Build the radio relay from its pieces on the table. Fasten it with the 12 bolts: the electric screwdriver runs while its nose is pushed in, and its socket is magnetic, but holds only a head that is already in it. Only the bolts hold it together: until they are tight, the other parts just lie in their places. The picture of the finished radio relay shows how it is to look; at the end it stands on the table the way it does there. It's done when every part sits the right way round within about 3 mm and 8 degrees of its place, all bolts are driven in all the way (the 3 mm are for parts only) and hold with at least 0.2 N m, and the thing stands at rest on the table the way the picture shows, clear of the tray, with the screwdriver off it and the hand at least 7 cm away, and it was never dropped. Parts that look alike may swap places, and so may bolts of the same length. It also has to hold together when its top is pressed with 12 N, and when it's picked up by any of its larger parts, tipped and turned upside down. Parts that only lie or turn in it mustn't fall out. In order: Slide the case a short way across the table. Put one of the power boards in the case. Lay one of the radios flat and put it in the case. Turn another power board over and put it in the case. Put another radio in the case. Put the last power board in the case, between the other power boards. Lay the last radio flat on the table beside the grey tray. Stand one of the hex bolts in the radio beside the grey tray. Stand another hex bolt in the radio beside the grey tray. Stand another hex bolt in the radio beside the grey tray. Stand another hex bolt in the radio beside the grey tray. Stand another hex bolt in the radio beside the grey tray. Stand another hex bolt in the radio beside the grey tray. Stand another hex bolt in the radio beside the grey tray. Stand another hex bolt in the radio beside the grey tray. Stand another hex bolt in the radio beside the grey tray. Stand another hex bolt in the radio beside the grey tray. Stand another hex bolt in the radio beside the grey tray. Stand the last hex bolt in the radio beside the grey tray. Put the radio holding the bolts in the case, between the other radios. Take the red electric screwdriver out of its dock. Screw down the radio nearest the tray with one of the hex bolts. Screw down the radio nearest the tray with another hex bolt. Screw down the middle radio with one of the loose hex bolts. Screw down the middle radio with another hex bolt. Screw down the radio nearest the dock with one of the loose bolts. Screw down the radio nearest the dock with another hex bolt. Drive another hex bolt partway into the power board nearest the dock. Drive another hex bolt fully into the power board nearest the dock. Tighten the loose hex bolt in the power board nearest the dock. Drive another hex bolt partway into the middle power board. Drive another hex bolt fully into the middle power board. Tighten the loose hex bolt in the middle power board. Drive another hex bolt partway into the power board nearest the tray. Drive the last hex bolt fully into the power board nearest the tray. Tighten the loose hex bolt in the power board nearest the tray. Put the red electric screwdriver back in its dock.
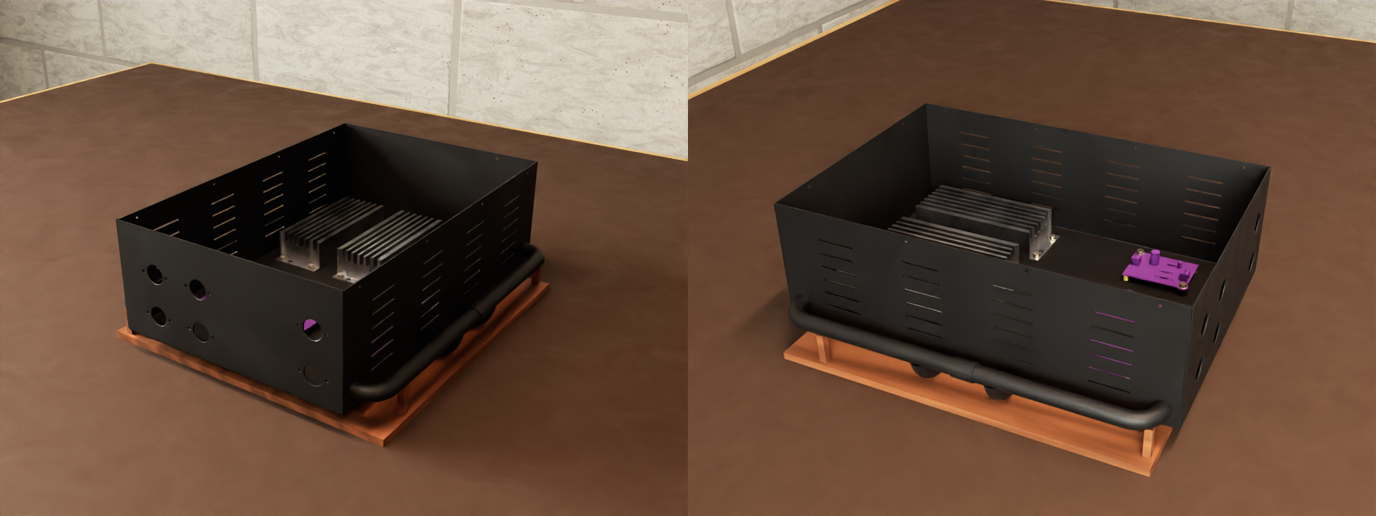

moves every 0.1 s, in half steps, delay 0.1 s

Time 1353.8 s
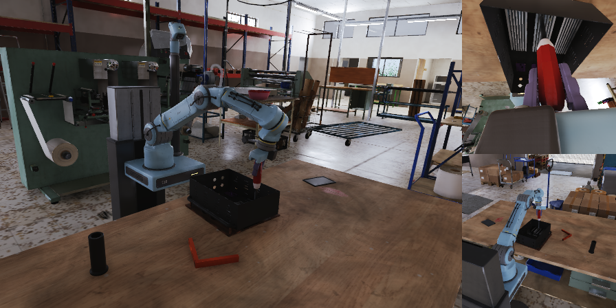C517 R528593505482598510449500414027e477532553

hold
hold
hold
hold
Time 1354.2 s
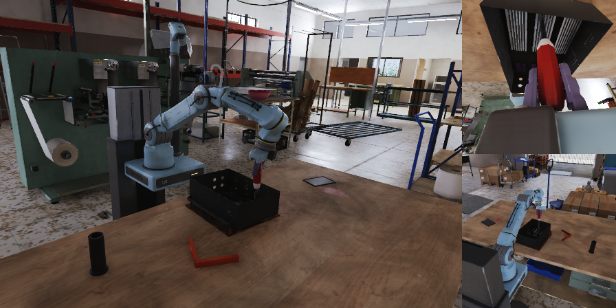C517 R528593505482598510449500414027e477532553

hold
R500498500
R500488500
R500480500
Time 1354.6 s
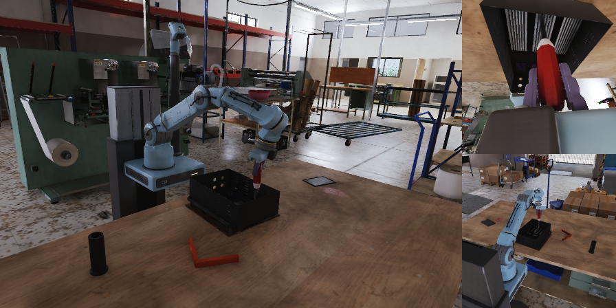C517 R528593505482598510449500414027e477532553

R500472500
R496478507
R490490518
R480496539
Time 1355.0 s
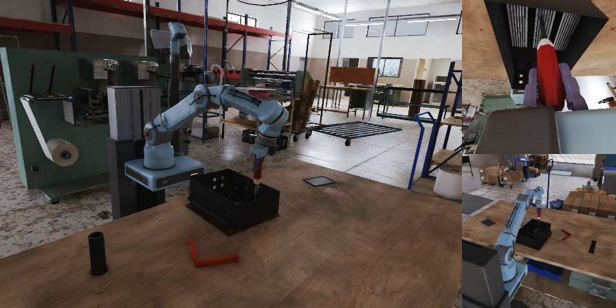C517 R528589505482598511449500414027e476530554

R469498561
R460498580
R456500587
R453500591
